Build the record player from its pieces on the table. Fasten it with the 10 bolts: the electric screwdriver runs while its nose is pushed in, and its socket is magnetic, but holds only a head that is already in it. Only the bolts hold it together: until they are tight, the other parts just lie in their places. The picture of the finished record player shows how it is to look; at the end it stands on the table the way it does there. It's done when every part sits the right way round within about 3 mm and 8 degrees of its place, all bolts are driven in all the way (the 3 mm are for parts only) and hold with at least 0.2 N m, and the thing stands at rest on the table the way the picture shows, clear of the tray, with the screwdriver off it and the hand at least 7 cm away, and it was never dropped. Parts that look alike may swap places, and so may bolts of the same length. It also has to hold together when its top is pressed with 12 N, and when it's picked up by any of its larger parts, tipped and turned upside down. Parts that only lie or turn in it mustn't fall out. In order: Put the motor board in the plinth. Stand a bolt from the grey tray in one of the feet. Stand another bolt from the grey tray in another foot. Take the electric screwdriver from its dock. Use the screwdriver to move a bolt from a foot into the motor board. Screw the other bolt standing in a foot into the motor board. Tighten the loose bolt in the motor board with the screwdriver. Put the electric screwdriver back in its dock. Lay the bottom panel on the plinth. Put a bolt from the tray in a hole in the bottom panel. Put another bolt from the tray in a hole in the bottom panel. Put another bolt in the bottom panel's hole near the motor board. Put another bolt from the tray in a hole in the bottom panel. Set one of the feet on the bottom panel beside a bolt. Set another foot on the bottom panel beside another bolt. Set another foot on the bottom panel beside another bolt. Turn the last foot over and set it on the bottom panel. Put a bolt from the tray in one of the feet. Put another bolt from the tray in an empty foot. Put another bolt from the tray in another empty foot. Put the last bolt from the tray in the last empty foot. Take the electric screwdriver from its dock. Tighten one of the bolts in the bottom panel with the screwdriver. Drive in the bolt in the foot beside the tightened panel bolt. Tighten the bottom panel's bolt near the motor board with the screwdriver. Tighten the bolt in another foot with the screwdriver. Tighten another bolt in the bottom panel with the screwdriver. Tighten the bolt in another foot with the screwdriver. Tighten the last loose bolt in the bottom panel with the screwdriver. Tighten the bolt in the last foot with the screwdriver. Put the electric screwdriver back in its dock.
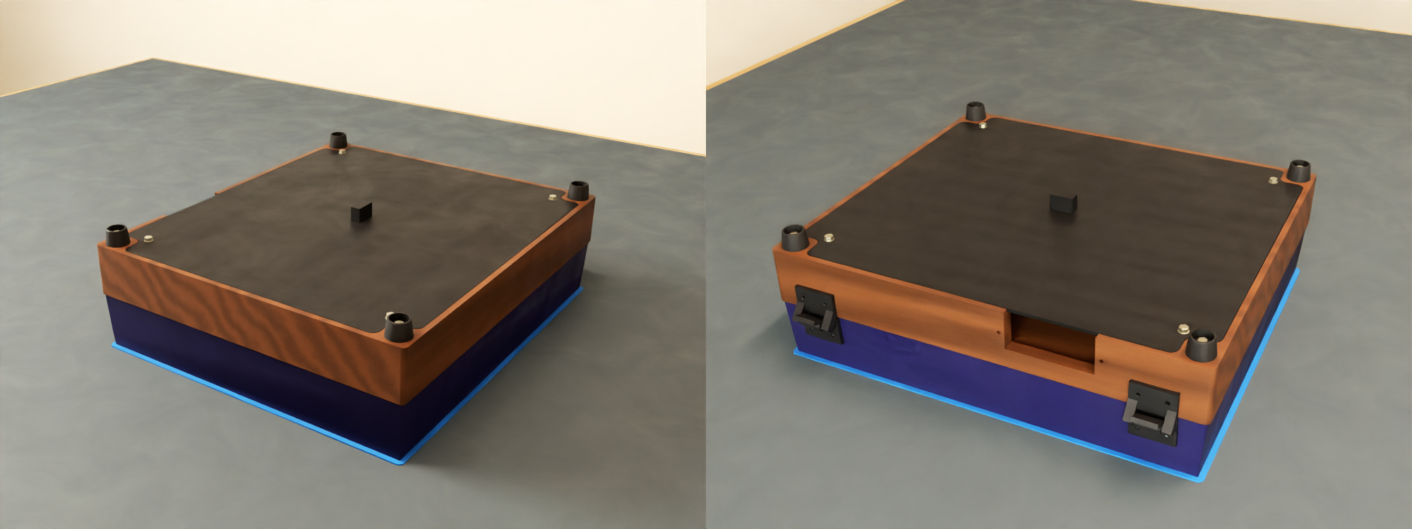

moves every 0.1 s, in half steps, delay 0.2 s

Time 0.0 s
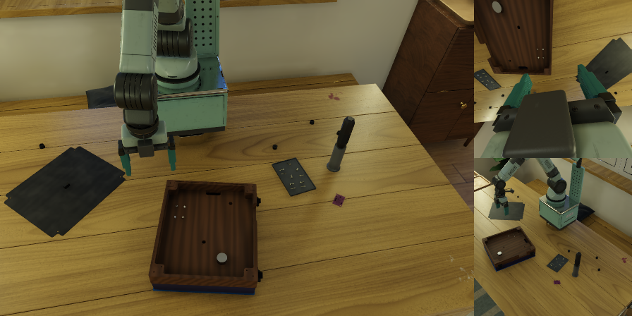C547 R452676401500600500402500480094e454570467

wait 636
R500498500
R501482501
R507470499500502500497
R535484488500506500500
R564512478500510500494
R587534474500512500500
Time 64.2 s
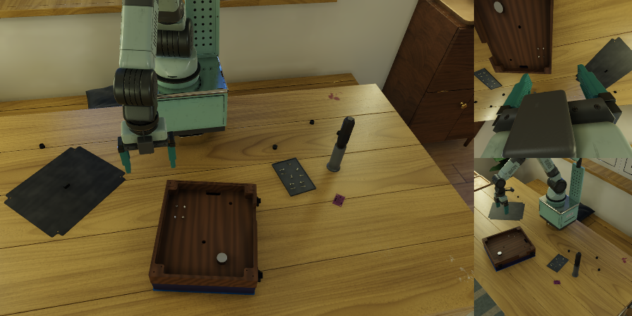C547 R453673401500600500402500481094e454569469

R591540476500514500497
R598544480500514500500
R595542483500514500497
R597540486500514500500
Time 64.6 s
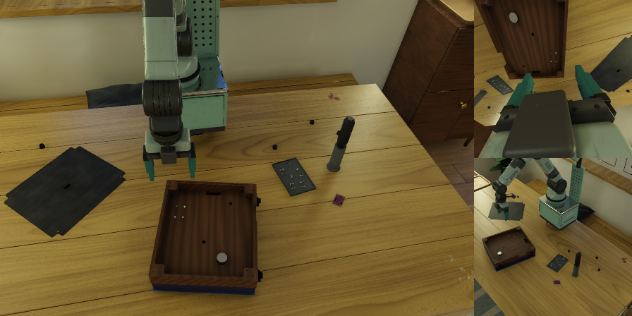C547 R468677396500600500401500489085e460573463

R596540487499514499497
R598544493499514499500
R594542497500514500497
R596540503500512500500
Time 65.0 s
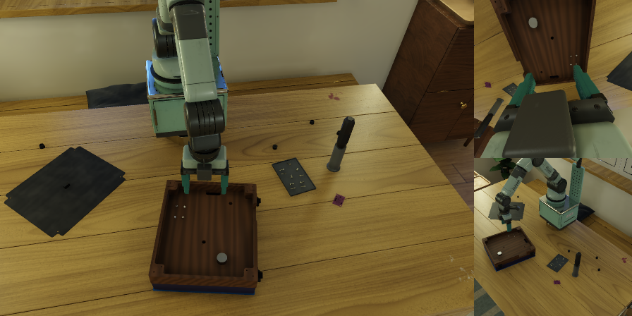C547 R488686393500600500400500499079e471579456

R596540509499512499497
R597540516499512499500
R594540518500512500497
R595538523500512500500
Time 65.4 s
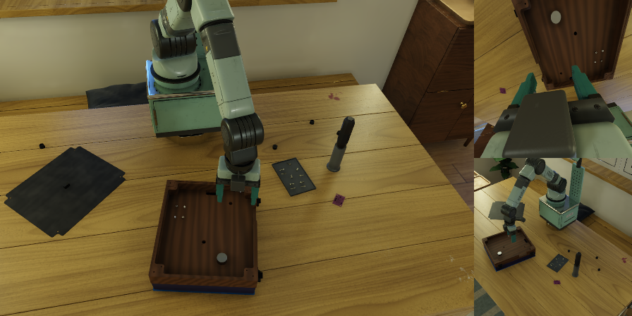C547 R508694393500600500400500508073e482586452

R593538524500514500500
R591536524499514499500
R592540528499512499495
R596538533499512499500
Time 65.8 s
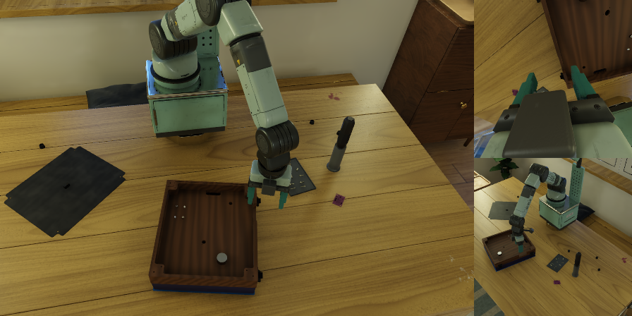C547 R527702397500600500402500517070e495593452

R594536537500512500497
R594534542500512500500
R588534545500512500500
R586536546500512500500
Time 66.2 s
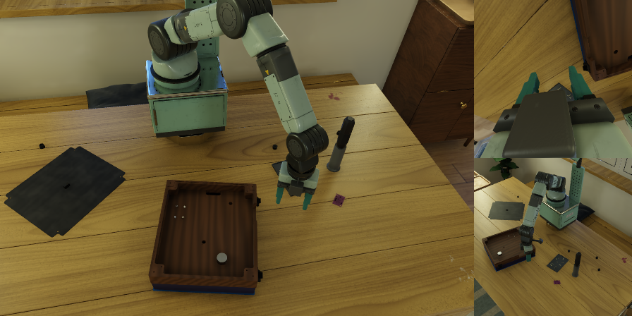C547 R547710404500600500403500526062e507601455

R585538550501512499495
R580536552499512499500
R583536557499510499500
R581534559500510500500
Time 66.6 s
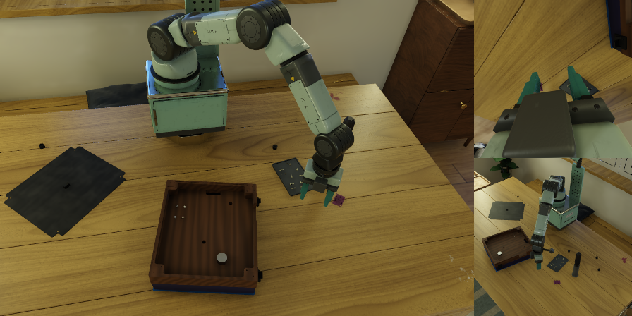C547 R564717413500600501406499535057e519610459

R577536560500512500496
R569536559500512500500
R560540556499508499500
R543544539500506497500
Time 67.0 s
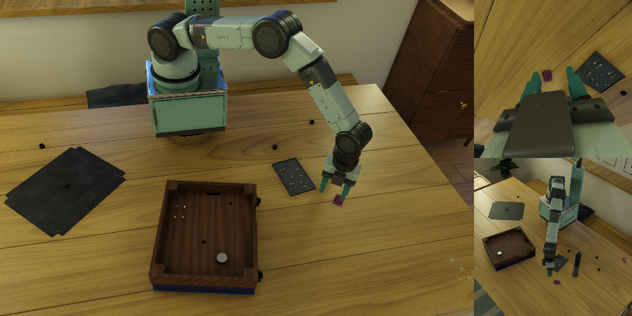C547 R581725425500600500409500542053e529620467

R524548524
R508542506500502500500
R503534503500500500503
R500518497500500500503
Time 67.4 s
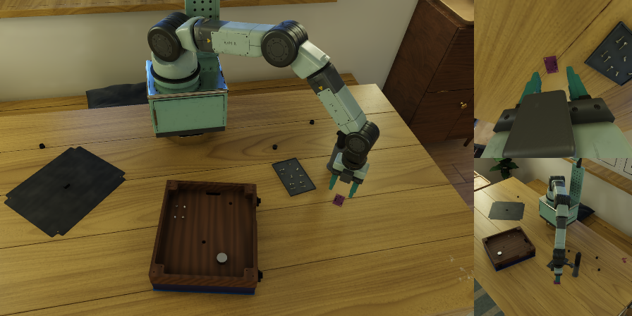C547 R590734433500600500411500547053e534629471

R500508500500500500503
R500500500500500500496
hold
hold
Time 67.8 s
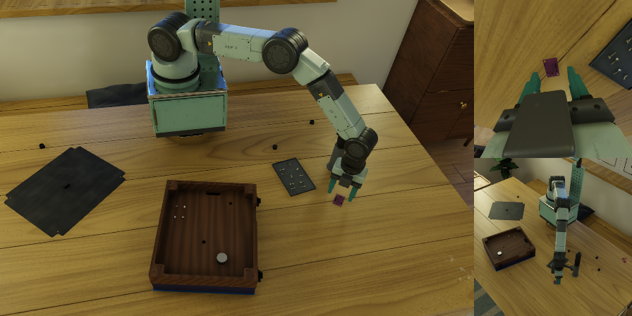C547 R591738434500600500412500547056e535633471

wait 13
R500502500500500500488
R501506499
R500510497
R500512497
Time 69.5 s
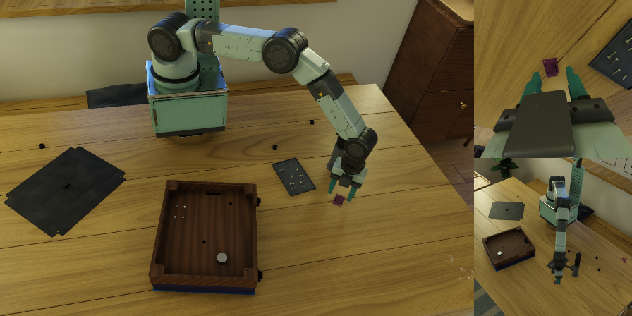C547 R591738434500600500412500547052e535633471

R500512497
R501512499
R501510499
R501510499
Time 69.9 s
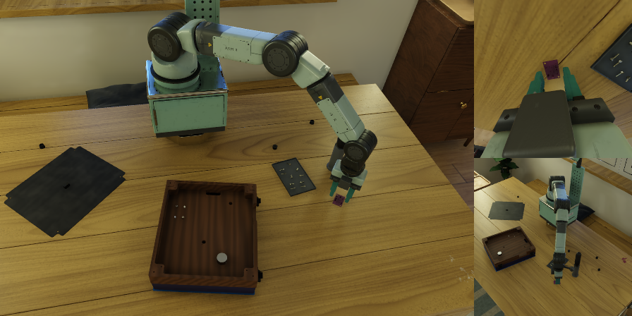C547 R591740433500600500412500547040e535635470

R500510500
R500512500
R500512500
R500508500
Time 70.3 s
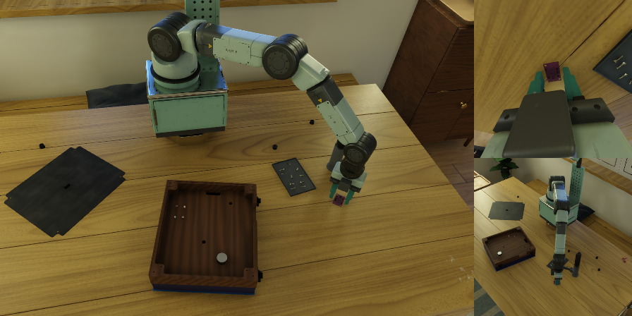C547 R591743433500600500412500547040e535637470

R500504500
R501504499
hold
R500504500
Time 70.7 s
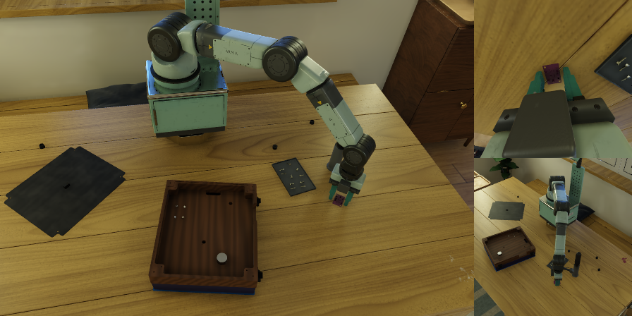C547 R591744433500600500412500547040e536639470

hold
R500500500
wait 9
R499500501500500500494
hold
hold
R500500500500500500494
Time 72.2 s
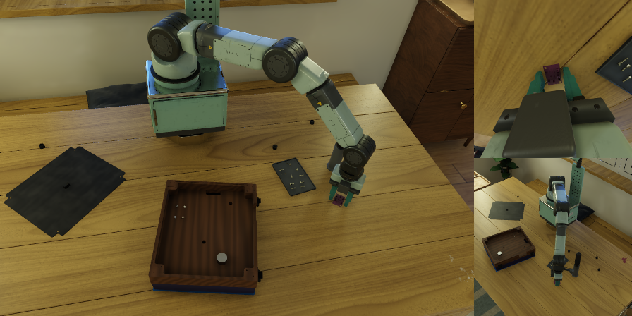C547 R591745433500600500412500547040e536639470

hold
R500500500500500500494
hold
hold
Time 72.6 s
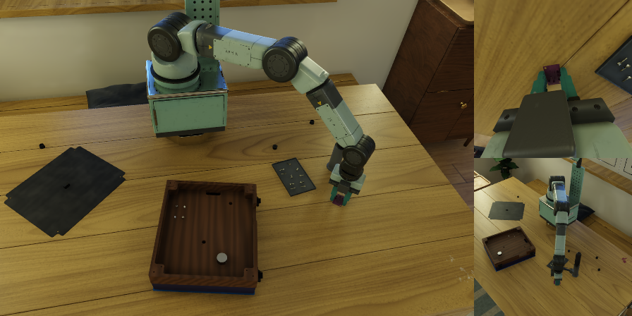C547 R591745433500600500412500547030e536639470

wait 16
R500498500
R500482500
R500460500
R500434500
R496418498
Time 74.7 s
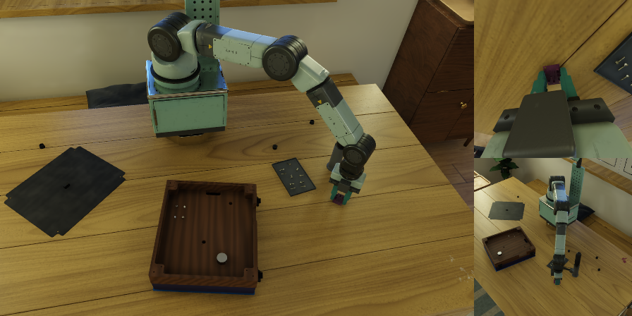C547 R591742433500600500412500547030e536638470

R488404489500498500500
R477404480
R458418465500496500500
R436440452500494500500
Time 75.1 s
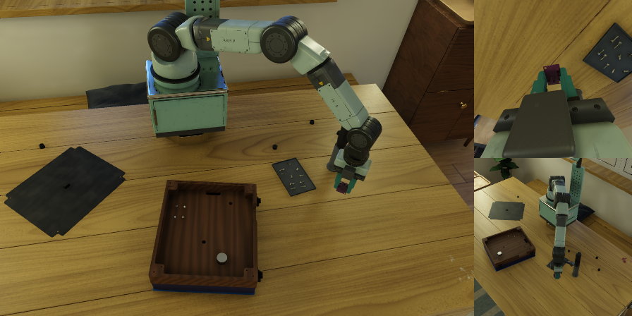C547 R589725432501600500411500546030e533625471

R420464443501492501500
R414482442501490501500
R409494442500490500500
R407498446500490500500
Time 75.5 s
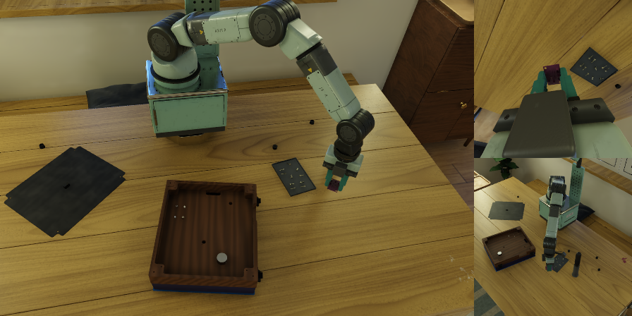C547 R576714422500600500409500542030e525611467

R404500452499490501500
R402502456499490501500
R402500459500490500500
R399498461501490501500
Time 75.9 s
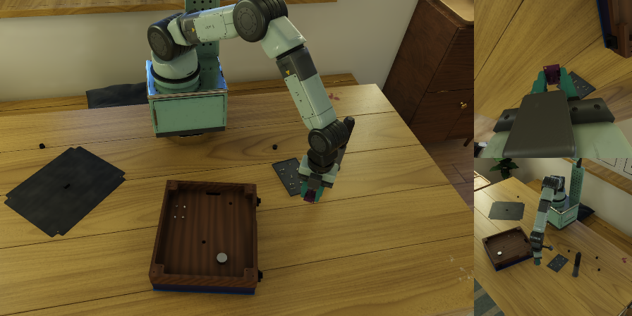C547 R556714411500600500406501535030e515605460

R396496467501490501500
R400498474500490500500
R396498480500490500500
R393498482500490500500
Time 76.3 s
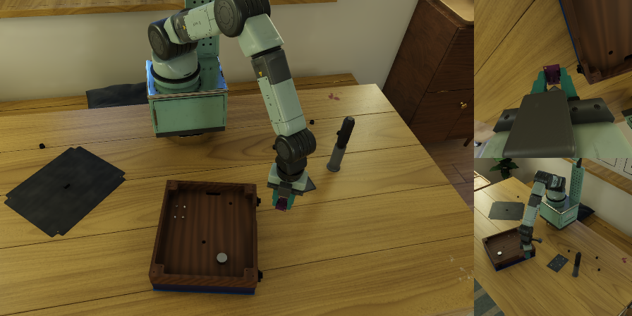C547 R535713404500600500404500528030e504599454

R390500485500490500500
R392504489500490500500
R390502496501490501500
R388502500501490501500
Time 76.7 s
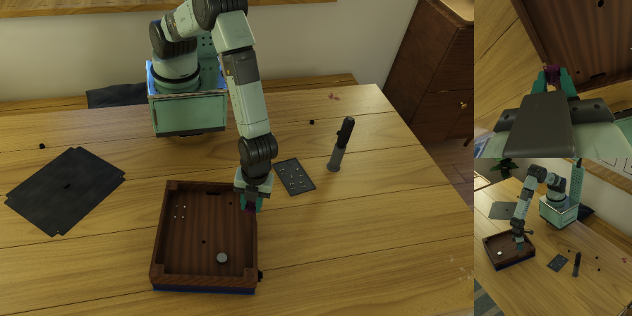C547 R513713401501600500402501521030e492594450

R393500506499488501500
R392500513500488500500
R397500519500488500500
R397502519501488501500
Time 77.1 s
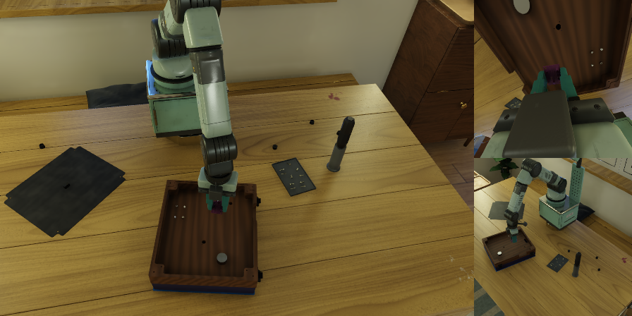C547 R491714402500600500401500513030e478589447

R408508523500490500500
R421516525500492500500
R446532521500494500500
R470546511501496501500
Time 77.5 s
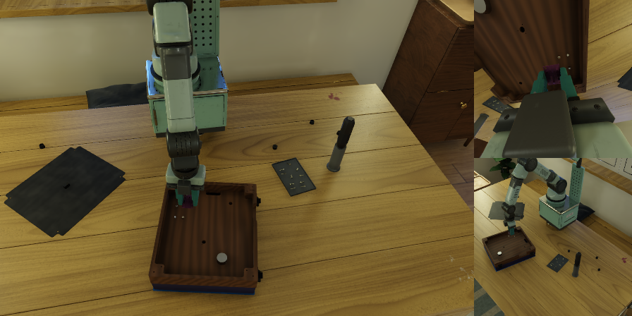C547 R471715406501600500400501505030e465586447

R490548504
R499538499
R501522499
hold
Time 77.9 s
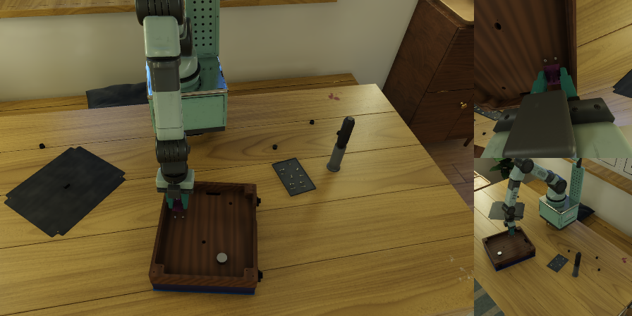C547 R465723408500600501400500503030e461590443

hold
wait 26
R500506500
R501514501499500499500
R501520501
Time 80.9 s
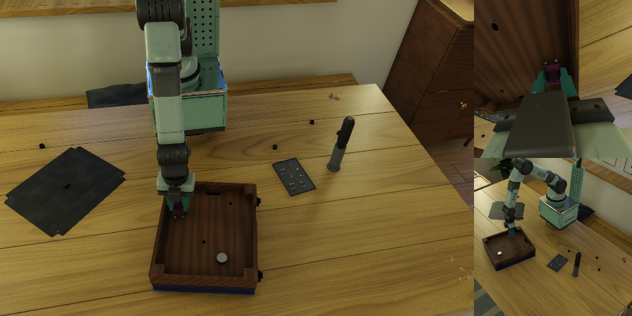C547 R465725408500600500400500503030e461592441

R500520500
R500514497
hold
R500502500
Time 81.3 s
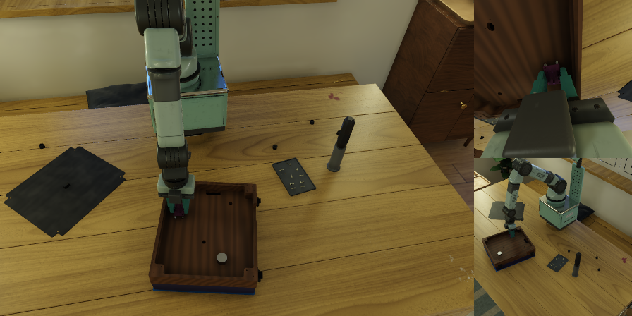C547 R465729408501600500400501503030e461595439

hold
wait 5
R500502500
hold
R500502500
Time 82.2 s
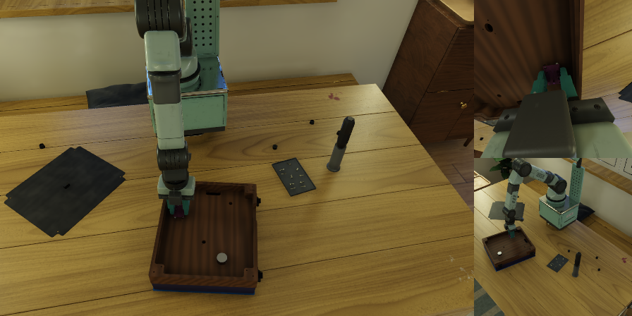C547 R465729408501600500400501503030e461595439

R500502500
hold
R500502500
R500502500
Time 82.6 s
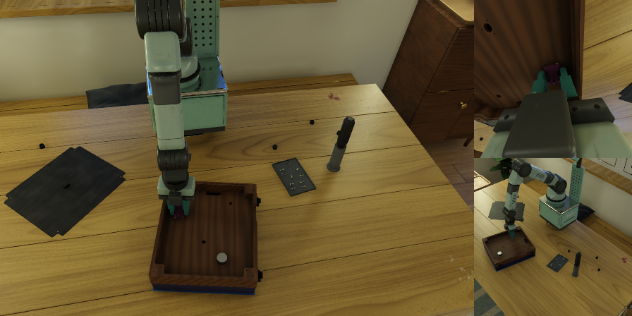C547 R465730408501600500400501503030e461596438

R500502500
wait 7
R500502500500500500514
R500502500500500500509
hold
hold
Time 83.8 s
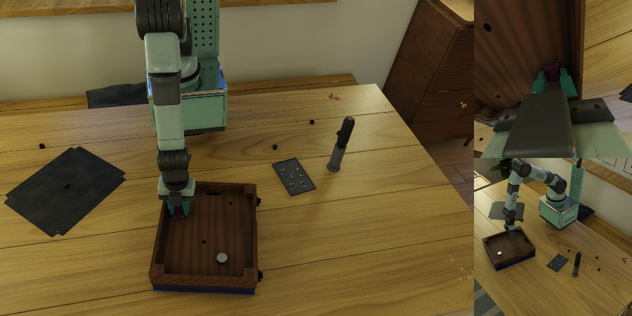C547 R465730408501600500400501503030e461596438

hold
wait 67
R500498500
R500484500
R500466500
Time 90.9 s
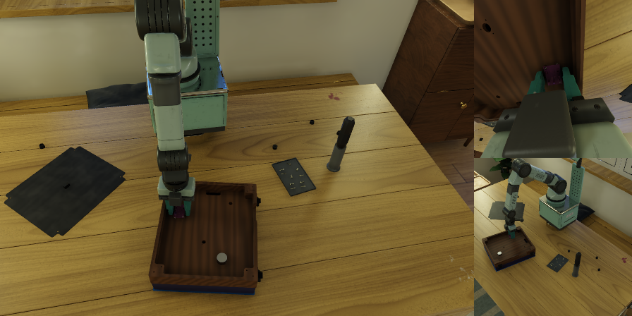C547 R465731408501600500400501503039e461596438

R504440499500502500500
R511420498500504500503
R538422504500514500500
R569440508500524500497
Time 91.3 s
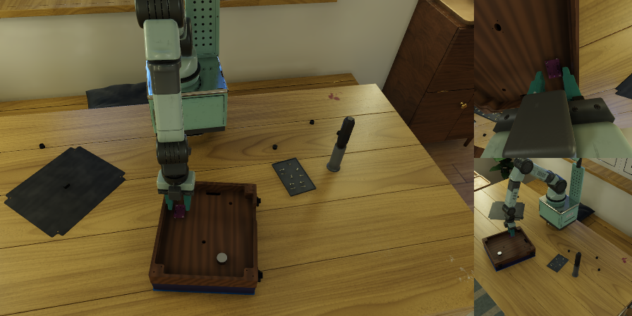C547 R466722408501600500400501504039e461591442

R595466517500532500500
R603484523499536501495
R604498530499536501505
R604504536500536500500
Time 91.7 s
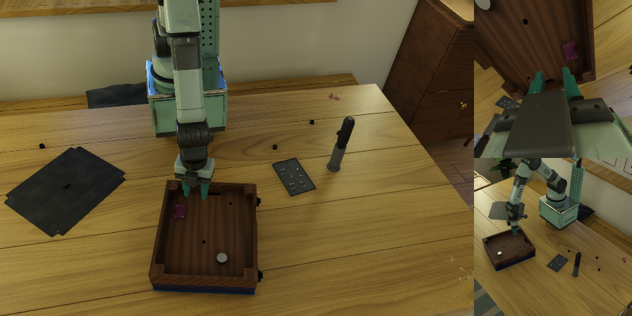C547 R481711410500600499402501521039e469583451

R602504540500538500500
R602502546500538500500
R600500553497536500500
R594500555497536500496
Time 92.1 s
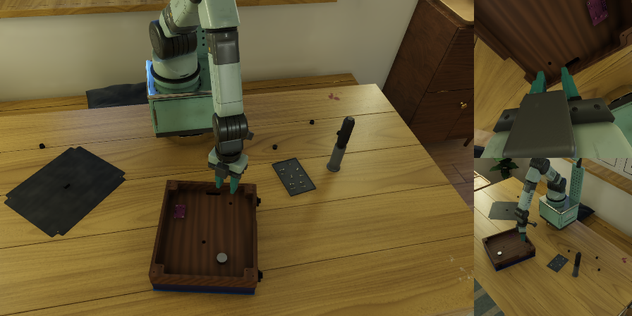C547 R502711417499600499411500546034e486583458

R590498562500538500500
R585496566500538500495
R581496570500536500500
R579498574500536500500
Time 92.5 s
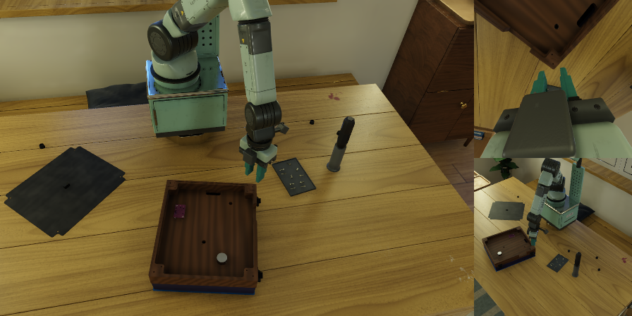C547 R521711429499600498427500568029e501584468

R575500578499536501500
R571502584499536501497
R563508583500536500500
R556516581500534500500
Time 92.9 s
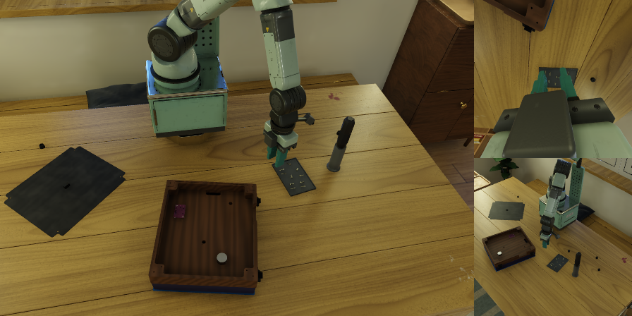C547 R537711445498600498447500585026e512584482

R544530571500526500500
R531542556501520501500
R518550532500514500500
R513556521500508500500
